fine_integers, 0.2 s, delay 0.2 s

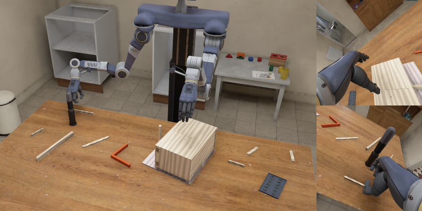R 297 -572 96, 1 25 -97, 100 0 1, 21, tips 17 22 106, 17 72 107, 6 44 74, -10 40 66, -21 39 59. L 591 156 344, 0 0 -100, -100 0 0, 96, tips 15 12 123, 21 -106 124, 4 -106 125, -13 -107 122, -28 -104 102. Base. Camera 1923 396 1230, -81 -23 -53, -28 96 2
29658,-57231,9552,-20950,-20877,-2703,2077,1703,2196,10650,1667,7180,10735,632,4368,7411,-961,4017,6562,-2125,3921,5946,59073,15569,34353,-22209,22214,-3,9600,1503,1197,12309,2111,-10565,12424,401,-10619,12530,-1256,-10691,12154,-2816,-10436,10223,0,0,0

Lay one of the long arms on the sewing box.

29626,-57705,5787,-20750,-20713,-3007,2092,1696,2179,10655,1683,7180,10777,633,4379,7379,-964,4020,6562,-2088,3923,5922,59059,15572,34355,-22216,22220,-7,9600,1501,1197,12309,2112,-10565,12424,401,-10619,12530,-1257,-10691,12154,-2817,-10436,10223,4,-2,-2
